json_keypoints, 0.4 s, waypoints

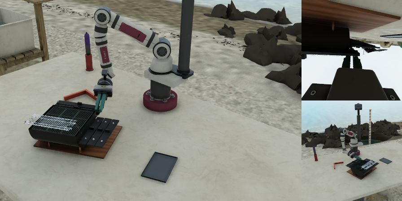R 352 -59 100, 79 57 -23, -59 81 0, 6. Camera 1178 902 839, -68 -55 -49, -64 77 1
{"arm": {"points": [257.6, -127.8, 128.2, 359.8, -70.0, 100.3, 344.4, -48.7, 100.3]}}

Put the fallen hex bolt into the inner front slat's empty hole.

{"arm": {"points": [257.8, -127.9, 128.9, 363.8, -75.6, 100.7, 340.9, -43.8, 100.6]}}
